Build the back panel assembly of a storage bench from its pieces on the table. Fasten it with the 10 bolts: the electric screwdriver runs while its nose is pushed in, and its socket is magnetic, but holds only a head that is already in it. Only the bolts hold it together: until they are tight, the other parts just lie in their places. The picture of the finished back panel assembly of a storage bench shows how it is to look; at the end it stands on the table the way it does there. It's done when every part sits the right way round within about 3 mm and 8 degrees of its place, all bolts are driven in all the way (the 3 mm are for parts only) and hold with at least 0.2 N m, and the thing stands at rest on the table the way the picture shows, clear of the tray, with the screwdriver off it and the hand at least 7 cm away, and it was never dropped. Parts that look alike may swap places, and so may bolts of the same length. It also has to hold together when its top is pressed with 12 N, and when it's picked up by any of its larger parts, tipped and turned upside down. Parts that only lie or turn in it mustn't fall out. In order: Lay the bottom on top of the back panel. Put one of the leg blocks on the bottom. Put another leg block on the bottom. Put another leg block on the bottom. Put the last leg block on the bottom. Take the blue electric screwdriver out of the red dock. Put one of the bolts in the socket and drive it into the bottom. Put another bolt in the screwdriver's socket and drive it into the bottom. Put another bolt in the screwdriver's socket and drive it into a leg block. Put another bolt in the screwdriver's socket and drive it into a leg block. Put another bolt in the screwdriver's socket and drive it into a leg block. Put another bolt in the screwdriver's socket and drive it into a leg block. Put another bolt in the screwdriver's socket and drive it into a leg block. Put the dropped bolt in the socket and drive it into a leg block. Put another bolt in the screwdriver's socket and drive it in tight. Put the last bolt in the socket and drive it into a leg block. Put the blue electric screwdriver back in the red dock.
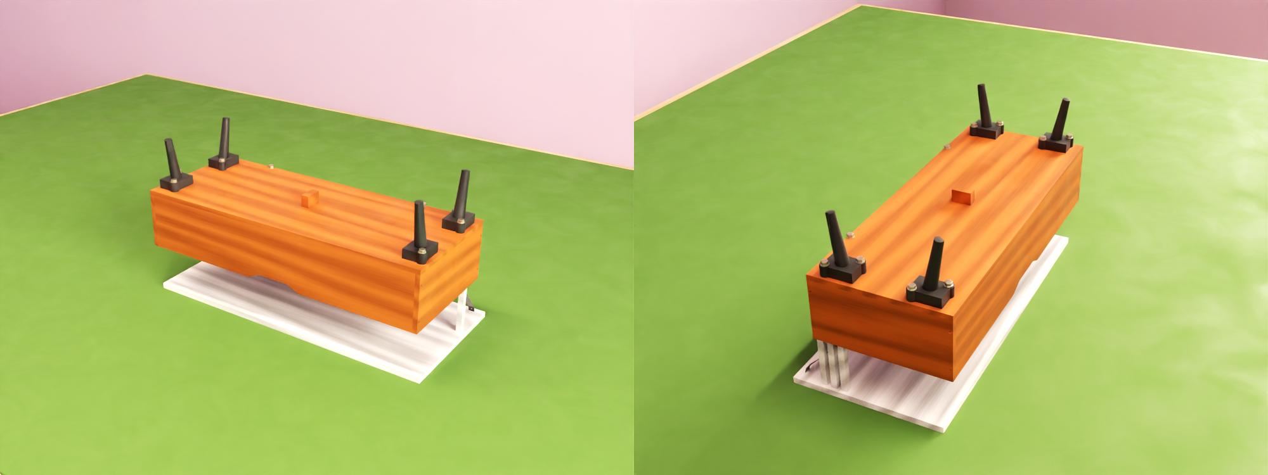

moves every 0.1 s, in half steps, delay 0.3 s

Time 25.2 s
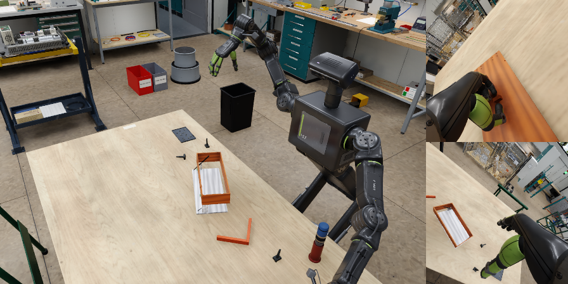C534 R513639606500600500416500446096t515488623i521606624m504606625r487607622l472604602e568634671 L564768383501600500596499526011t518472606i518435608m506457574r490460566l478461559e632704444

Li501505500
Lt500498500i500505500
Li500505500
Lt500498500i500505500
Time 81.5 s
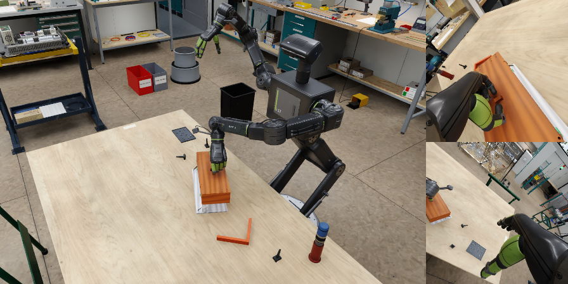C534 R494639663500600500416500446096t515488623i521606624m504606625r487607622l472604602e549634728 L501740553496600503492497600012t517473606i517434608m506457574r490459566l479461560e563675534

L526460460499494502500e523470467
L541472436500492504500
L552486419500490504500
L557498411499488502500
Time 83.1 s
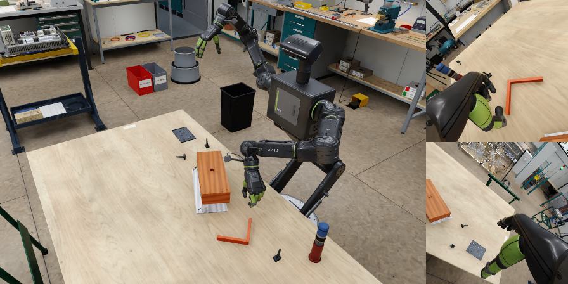C534 R494639663500600500416500446096t515488623i521606624m504606625r487607622l472604602e549634728 L538737496488599497467499594018t517476606i517430608m506457574r490459566l479461560e606670498

L555526419496490502500
L553526418496488502500
L551530421498488503500
L546532429498490503500
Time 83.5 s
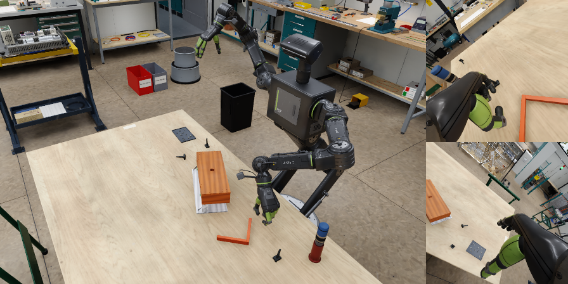C534 R494639663500600500416500446096t515488623i521606624m504606625r487607622l472604602e549634728 L550743477486599495459499591018t516476606i517430608m506457574r490459566l479461560e619672495

L538534441496492502500e517510499
L525530461
L511524483499498502500
L504516498
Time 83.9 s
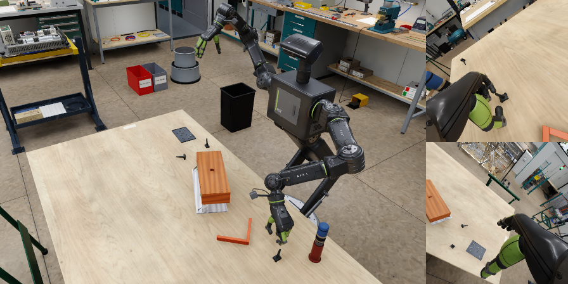C534 R495639663500600500416500446096t515488623i521606624m504606625r487607622l472604602e549634728 L561750460484598492452499587018t516476606i517430608m506457574r490459566l479461560e627676494

L502504501
hold
hold
hold
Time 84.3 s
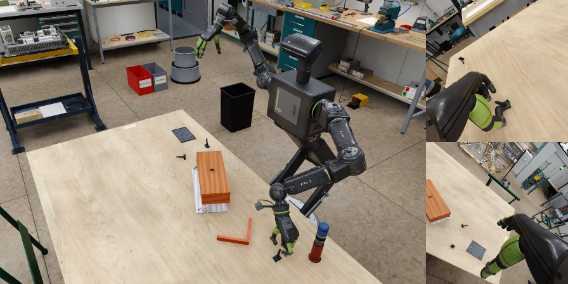C534 R494639663500600500416500446096t515488623i521606624m504606625r487607622l472604602e549634728 L564756454484598491449500586018t516476606i517430608m506457574r490459566l479461560e628678494

hold
hold
hold
hold
hold
L500498500
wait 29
L502508501
L500526500
L501542498500502500500
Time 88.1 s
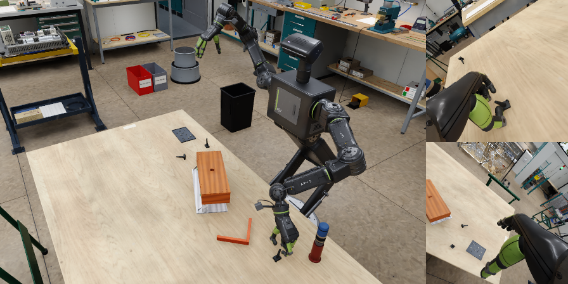C534 R494639663500600500416500446096t515488623i521606624m504606625r487607622l472604602e549634728 L564756454484598491450500586018t516476606i517430608m506457574r490459566l479461560e628678494

L503550499
L503546499
L500536500
L502522501
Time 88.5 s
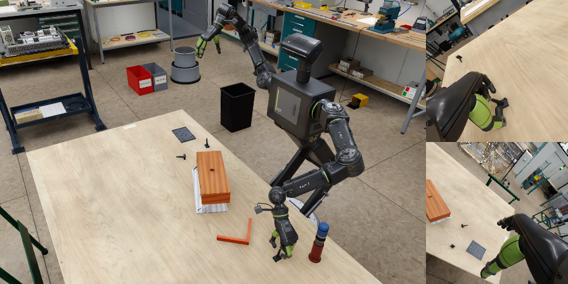C534 R495639663500600500416500446096t515488623i521606624m504606625r487607622l472604602e549634728 L564761454484598491450500587018t516476606i517430608m506457574r490459566l479461560e627680494

L502508501
hold
hold
Lt501495500i501505500
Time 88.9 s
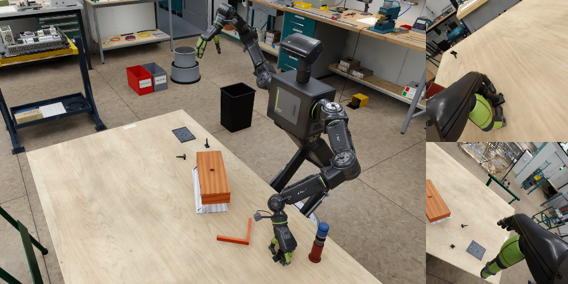C534 R494639663500600500416500446096t515488623i521606624m504606625r487607622l472604602e549634728 L564770454484598491450500587018t516476606i517430608m506457574r490459566l479461560e624684494

hold
Li501505500
Li500505500
Lt500499500i500505500
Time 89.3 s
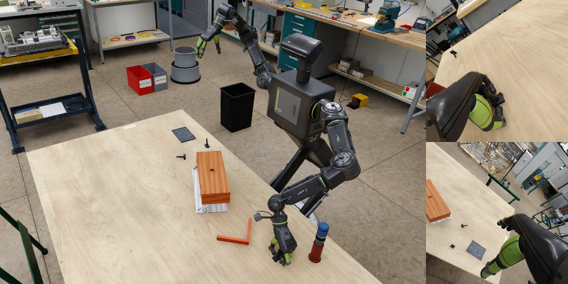C534 R495639663500600500416500446096t515488623i521606624m504606625r487607622l472604602e549634728 L564770454484598491450500587017t517476606i517430608m506457574r490459566l479461560e624685494

Lt500499500i500505500
Lt500497500i501505500
Lt500499500i500501499
Lt500498499i500503498m500500499l500500499
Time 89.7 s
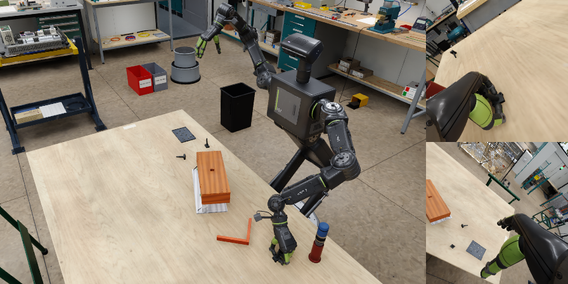C534 R494639663500600500416500446096t515488623i521606624m504606625r487607622l472604602e549634728 L564770454484598491450500587009t517471606i518437608m506457574r490459566l479461560e624685494

Lt501496498i501505497m500500497r500500497l500500497
Lt500495498i501506497l501500497
Lm500500497r500500497
Lt500494498i501508497m500500497r500500497l501499497
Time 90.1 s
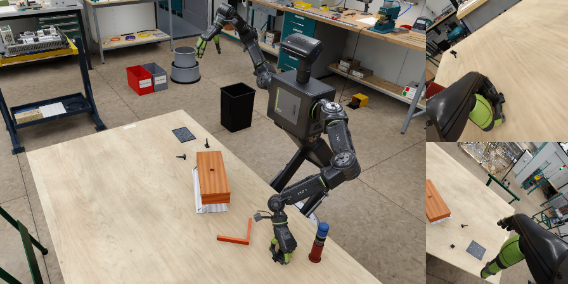C534 R494639663500600500416500446096t515488623i521606624m504606625r487607622l472604602e549634728 L564770454484598491450500587008t517471606i518439608m506457574r490459566l479461560e624685494

Lm500500497
Lm500500497r500500497
Lm500500497r500499497l500500498
Lm500500497l500500498
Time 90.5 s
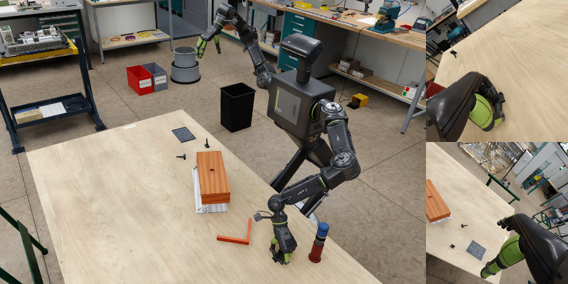C534 R494639663500600500416500446096t515488623i521606624m504606625r487607622l472604602e549634728 L564770454484598491450500587006t518469606i518439608m506457570r490459562l479461556e624685494

Lm500500497r500499497l500500498
Lm500500497l500499498
Lm500499498r500499498
Lt500495497
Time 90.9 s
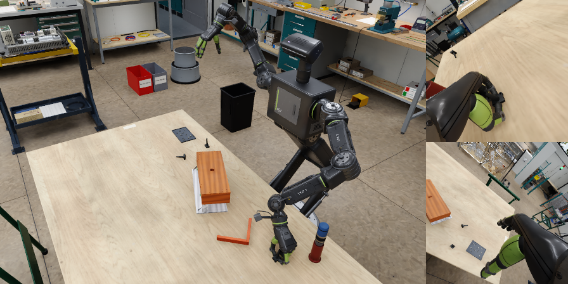C534 R495639663500600500416500446096t515488623i521606624m504606625r487607622l472604602e549634728 L564770454484598491450500587006t518469607i518439609m506456566r490459559l479460553e624685494

Lm500499499l499499499
Lr499499499
hold
hold
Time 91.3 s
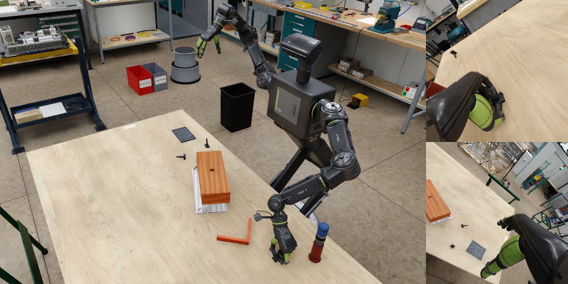C534 R495639663500600500416500446096t515488623i521606624m504606625r487607622l472604602e549634728 L564770454484598491450500587007t518469607i518439609m506456563r490458556l479459551e624685494

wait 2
L500490500e497490498
L499472502
L491452513500504500500
L474440536500508500500
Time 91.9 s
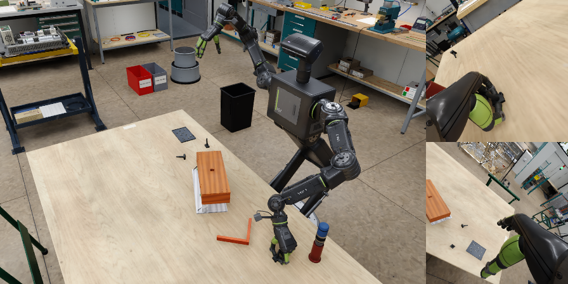C534 R494639663500600500416500446096t515488623i521606624m504606625r487607622l472604602e549634728 L564770454484598491450500587007t518469607i518439609m506455563r489457556l478458550e624685494

L457436556500510500500
L448438566500510500500
L444444571501512498500e466474504
L442452575501514498500
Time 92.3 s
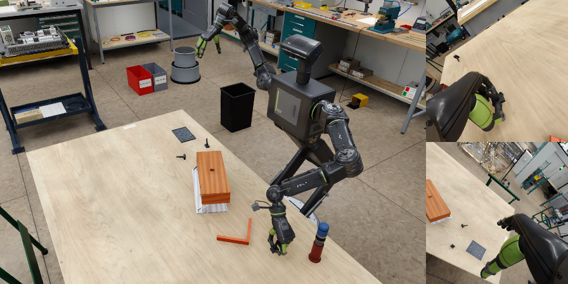C534 R495639663500600500416500446096t515488623i521606624m504606625r487607622l472604602e549634728 L559757461483598492455500589007t518469607i518439609m506455563r489457556l478458550e625679494

L441456576500514500500
L442458579500514500500e450482511
L442456579500514500500
L443458577500514500500
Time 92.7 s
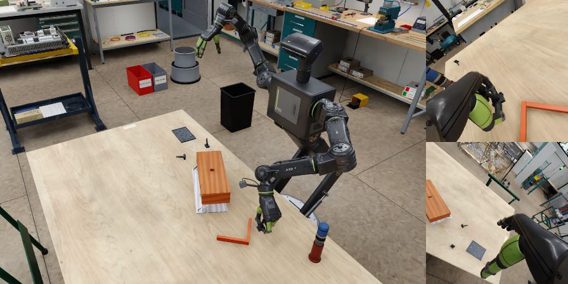C534 R494639663500600500416500446096t515488623i521606624m504606625r487607622l472604602e549634729 L548748475483598493463500593007t518469607i518439609m506455563r489457556l478458550e619675495

L444464576500512500500e444484521
L443468577502514501500
L443472577500514500500
L440474578500514500500e435486534
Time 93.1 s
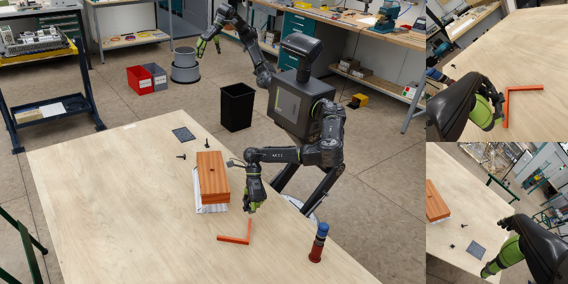C534 R494639663500600500416500446096t515488623i521606624m504606625r487607622l472604602e549634729 L534738493483598494473501596007t518469607i518439609m506455563r489457556l478458550e608672497

L442488575500514500500
L452500564502512501500
L465510547502508501500
L487522520
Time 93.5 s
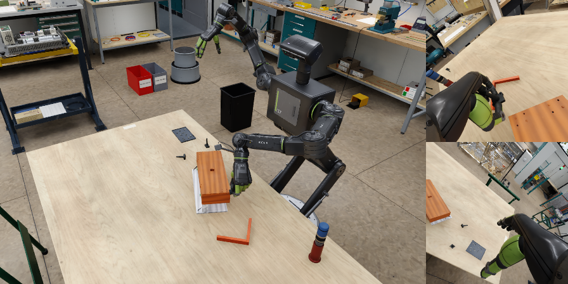C534 R494639663500600500416500446096t515488623i521606624m504606625r487607622l472604602e549634728 L521733510482598496483501599007t518469607i518439609m506455563r489457556l478458550e594669504

L500522504
L504512498
hold
L503498499
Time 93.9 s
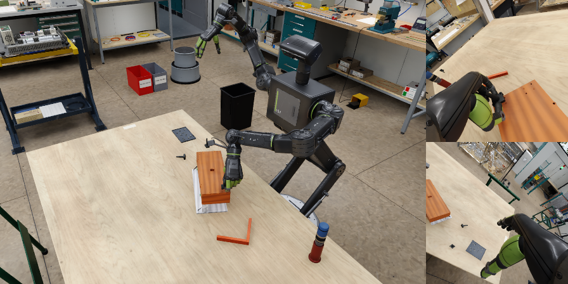C534 R494639664500600500416500446096t515488623i521606624m504606625r487607622l472604602e549634728 L514737518482598497488500599007t518469607i518439609m506455563r489457556l478458550e585671509

L502498501500502500500
hold
hold
hold
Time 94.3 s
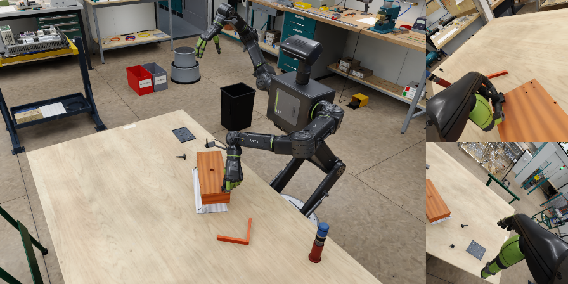C534 R494639664500600500416500446096t515488623i521606624m504606625r487607622l472604602e549634728 L514738518482598498488500599007t518469607i518439609m506455563r489457556l478458550e585672509

hold
hold
Lt499495497
hold
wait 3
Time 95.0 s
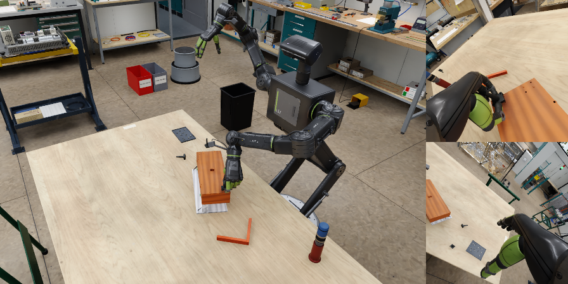C534 R494639663500600500416500446096t515488623i521606624m504606625r487607622l472604602e549634728 L514738518482598498489500599007t518469607i518439609m506455563r489457556l478458550e585672509

hold
hold
Li502508495
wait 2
Li501508496
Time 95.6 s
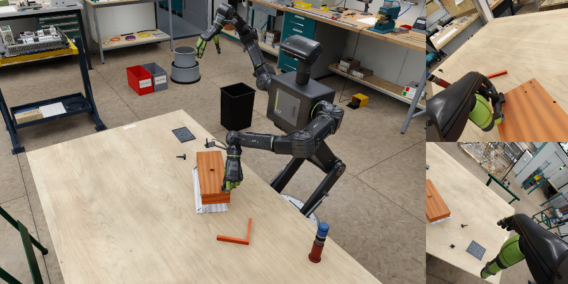C534 R494639663500600500416500446096t515488623i521606624m504606625r487607622l472604602e549634728 L514738518482598498488500599007t517469607i518439609m506455563r489457556l478458550e585672509

hold
hold
hold
hold
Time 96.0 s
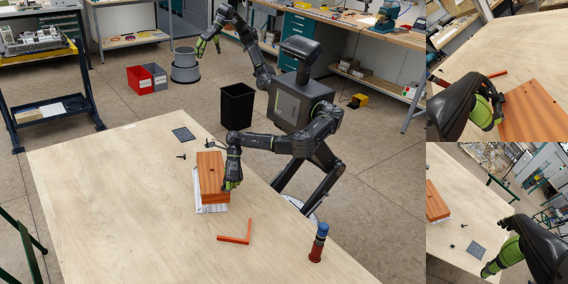C534 R494639663500600500416500446096t515488623i521606624m504606625r487607622l472604602e549634728 L514738518482598498489500599007t517469606i518439609m506455563r489457556l478458550e585672509

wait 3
L503504499498500503500
L503510499497500505500
L503510499
L503508499
hold
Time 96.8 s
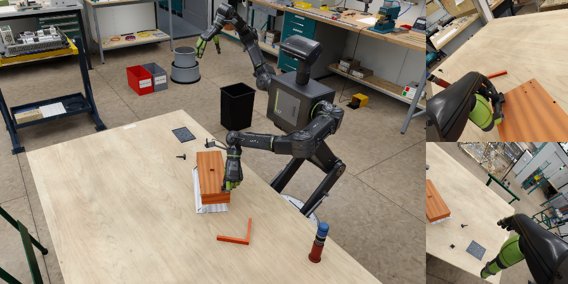C534 R494639663500600500416500446096t515488623i521606624m504606625r487607622l472604602e549634728 L514739518481598497488501599007t517469606i518439609m506455563r489457556l478458550e585673509

Lt500497498i501506497
L503500499t500499499i500502499
Lt500501500i500499500
L503500499t500504501i500497500
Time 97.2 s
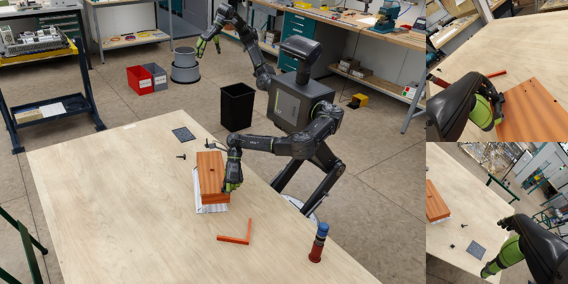C534 R494639663500600500416500446096t515488623i521606624m504606625r487607622l472604602e549634728 L514740518480598496488501599007t517469606i518439609m506455563r489457556l478458550e585673509

Lt499506501i499495500
Lt499510501i499490499m500501505r500502504l501502504
Lt499505499i499493499m500502507r500501504l500501503
Lt500502499i500497499m500501509r500502507l501502506
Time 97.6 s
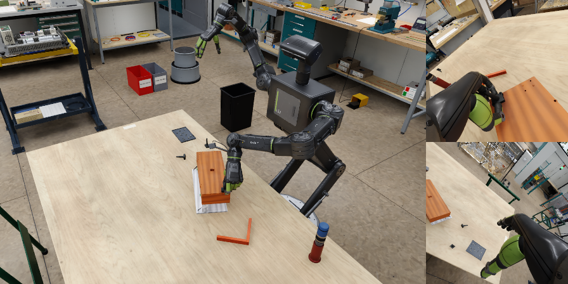C534 R494639664500600500416500446096t515488623i521606624m504606625r487607622l472604602e549634728 L514740518480598496489501599009t517470607i518437609m506455563r489457556l478458550e585673509

Lm500500506r500500504l500501503
Lt500499500m500499504r500500504l501502503
Lt500499500r500500502l501501503
Lr500500502l501500502
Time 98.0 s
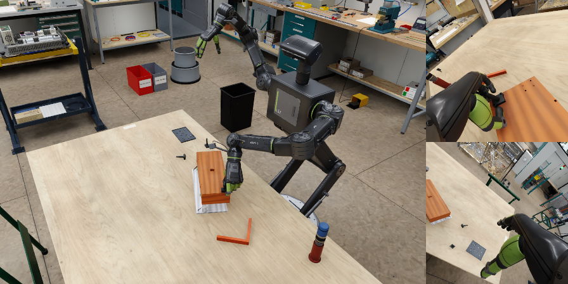C534 R494639663500600500416500446096t515488623i521606624m504606625r487607622l472604602e549634728 L514740518480598496488501599020t516478607i517429608m506457570r490458560l478460554e585673509

Lm500500501
Lr500500501l500500501
Ll500500501
Lr500501501
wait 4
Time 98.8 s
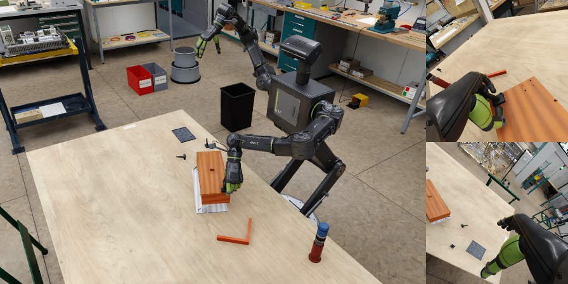C534 R494639663500600500416500446096t515488623i521606624m504606625r487607622l472604602e549634728 L514740518480598496488501599018t517476606i517430608m506456574r490460566l479461559e585673509

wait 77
L503492499
L503474499
L503456499
L503444499
L502444501501504498500
L504452505500512493500e503466502
L507462507499522483500
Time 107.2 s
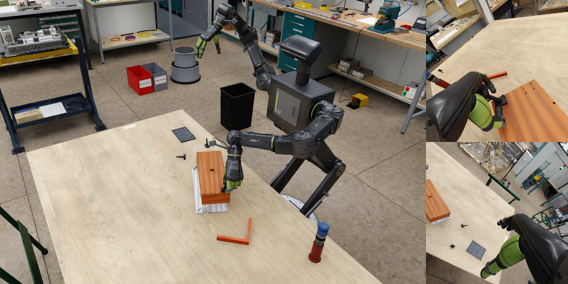C534 R494639663500600500416500446096t515488623i521606624m504606625r487607622l472604602e549634728 L514734518480598496488501599018t517476606i517430608m506456574r490460566l479461559e586670509

L508468510497532475500
L510476511495538468500
L511480512493542467500
L511482512491542470500
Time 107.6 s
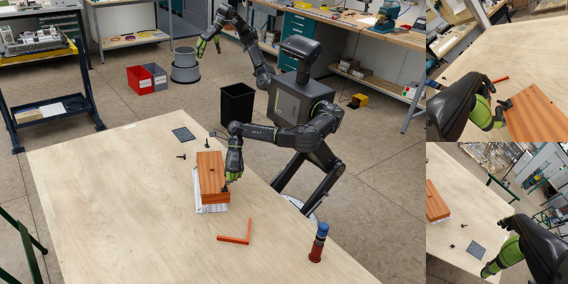C534 R494639663500600500416500446096t515488623i521606624m504606625r487607622l472604602e549634728 L515725519486599498498502600018t517476606i517430608m506456574r490460566l479461559e587664509

L512484515488540471500
L512484515485540471500
L514484516482542472500e492474516
L512484515480542473500
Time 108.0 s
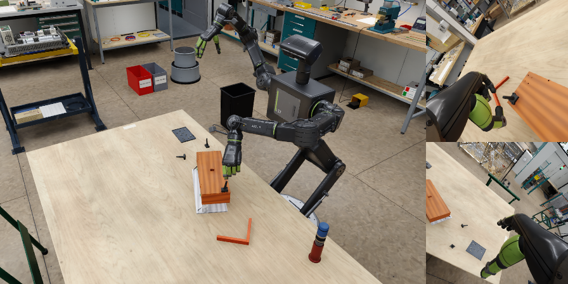C534 R494639663500600500416500446096t515488623i521606624m504606625r487607622l472604602e549634728 L518720522512599492533504594018t517476606i517430608m506456574r490460566l479461559e586659511

L514484516479542474500
L514486516476542478500
L512486515475542479500
L511486516474540481500e494474517
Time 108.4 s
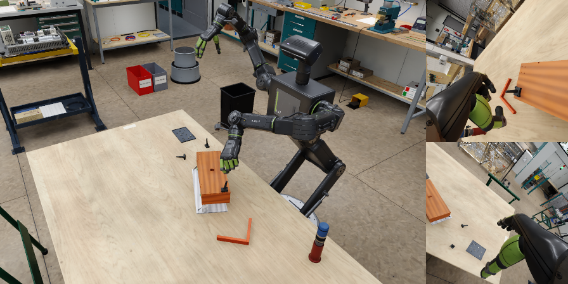C534 R494639664500600500416500446096t515488623i521606624m504606625r487607622l472604602e549634727 L521717525527592472562506578018t517476606i517430608m506456574r490460566l479461559e584654514

L512486515472540484500
L512488515473540487500
L511488512475534491500
L511490509478528493500
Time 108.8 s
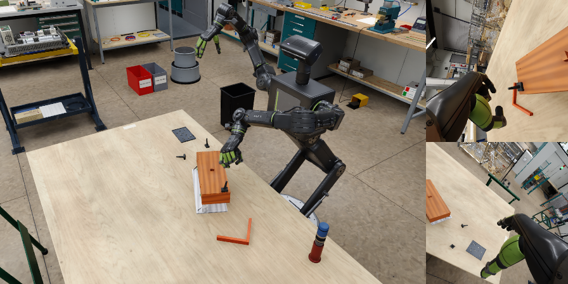C534 R494639663500600500416500446096t515488623i521606624m504606625r487607622l472604602e549634727 L523714528528581449582507556018t517476606i517430608m506456574r490460566l479461559e583650517

L507494507484520495500
L507496504492512497500
hold
L501498498499500502500
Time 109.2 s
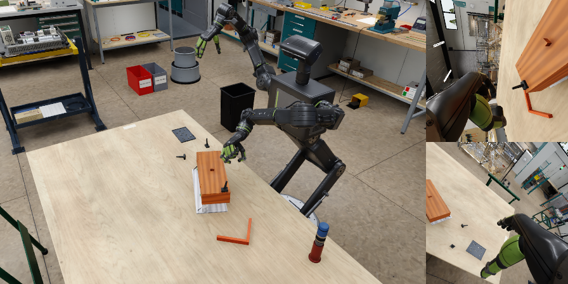C534 R494639664500600500416500446096t515488623i521606624m504606625r487607622l472604602e549634728 L524711530518567428595508531018t517476606i517430608m506456574r490460566l479461559e583646519

hold
hold
hold
hold
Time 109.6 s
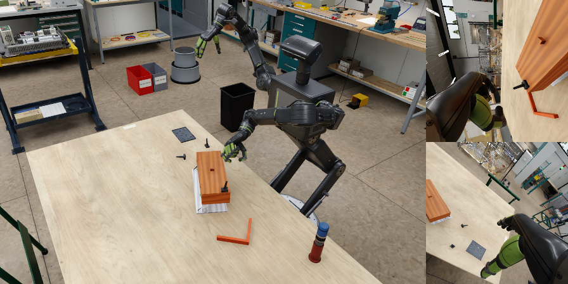C534 R494639663500600500416500446096t515488623i521606624m504606625r487607622l472604602e549634727 L525711530514564424596509525018t517476606i517430608m506456574r490460566l479461559e584645519

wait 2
B501503501
B502509504
L505500496 B504517508
B505526512
B507533516
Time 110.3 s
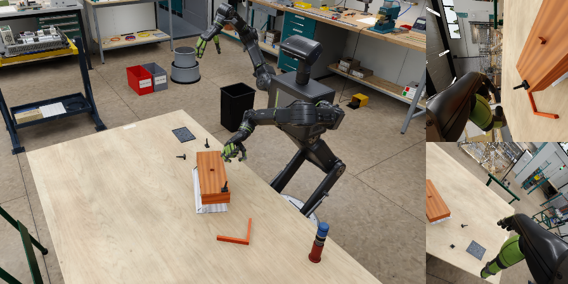C534 R494639663500600500416500446096t515488623i521606624m504606625r487607622l472604602e549634727 L525711530514564424596509526018t517476606i517430608m506456574r490460566l479461559e584645519

B508540519
B509546522
L500498500 B510551524
B511556527
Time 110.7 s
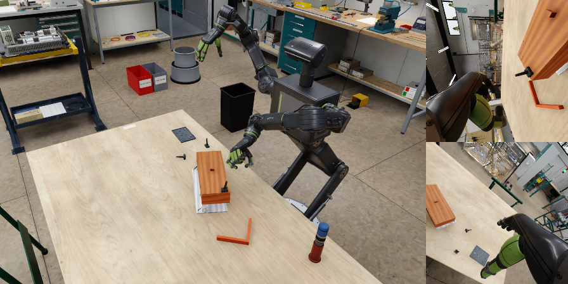C534 R497639649500600500418500443096t515488623i521606624m504606625r487607622l472604602e550634714 L532711517517564425595509529018t517476606i517430608m506456574r490460566l479461559e592645507

B512560529
B513564530
B513566531
B513568532
